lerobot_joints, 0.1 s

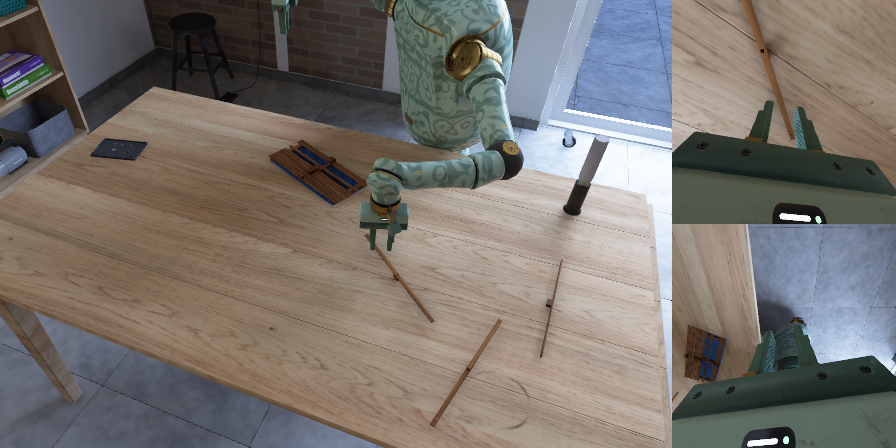R joints 122 60 -87 104 153 -133 -59, 490 -320 267, 1 0 -100, -45 -89 0, 27. L joints 43 71 -25 88 112 -116 -66, 473 527 54, 0 -1 -100, 93 -37 0, 30. Torso joints 217. Base. Camera 863 1333 948, -23 -69 -68, -95 31 1
{"right_j1.pos": 121.9, "right_j2.pos": 60.1, "right_j3.pos": -87.5, "right_j4.pos": 103.7, "right_j5.pos": 152.7, "right_j6.pos": -133.3, "right_j7.pos": -58.5, "right_grip.pos": 24, "left_j1.pos": 42.7, "left_j2.pos": 70.7, "left_j3.pos": -24.9, "left_j4.pos": 88.3, "left_j5.pos": 112.1, "left_j6.pos": -116.4, "left_j7.pos": -66.1, "left_grip.pos": 27, "t1.pos": 217.1, "forward.pos": 0.0, "left.pos": 0.0, "turn_left.pos": 0.0}

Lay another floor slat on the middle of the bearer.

{"right_j1.pos": 121.8, "right_j2.pos": 60.2, "right_j3.pos": -87.4, "right_j4.pos": 103.8, "right_j5.pos": 152.7, "right_j6.pos": -133.2, "right_j7.pos": -58.7, "right_grip.pos": 24, "left_j1.pos": 42.6, "left_j2.pos": 70.6, "left_j3.pos": -23.5, "left_j4.pos": 86.7, "left_j5.pos": 112.1, "left_j6.pos": -117.4, "left_j7.pos": -76.8, "left_grip.pos": 27, "t1.pos": 217.1, "forward.pos": 0.0, "left.pos": 0.1, "turn_left.pos": 0.0}
